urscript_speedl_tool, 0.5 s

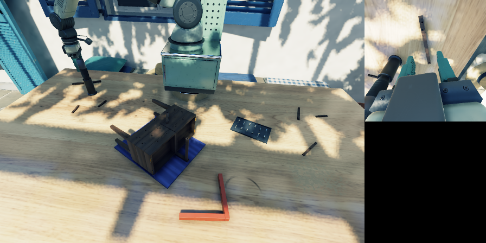R -545 403 895, 0 100 0, -25 0 97, 49. Camera 502, 1 66 75, 100 -1 0

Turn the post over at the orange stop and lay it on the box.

speedl(in_tool([0.001, 0.006, 0.081, 0.00, 0.00, 0.01]), a=5)
rq_move(136)
